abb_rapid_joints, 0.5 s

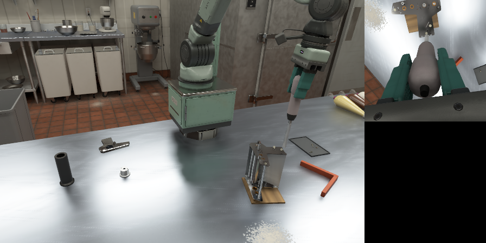R joints -5 26 14 92 -13 67 -48, 470 75 352, -5 -12 -99, -94 33 1, 35. Camera 975 -466 579, -84 32 -44, 35 94 1
MoveAbsJ [-5.2,26.4,13.9,92.1,-12.7,67.2,-47.5], vmax, fine, tool0;
g_MoveTo 34.6;

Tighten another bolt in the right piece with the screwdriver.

MoveAbsJ [-4.5,26.2,13.8,92.9,-12.7,66.5,-48.1], vmax, fine, tool0;
g_MoveTo 0.0;
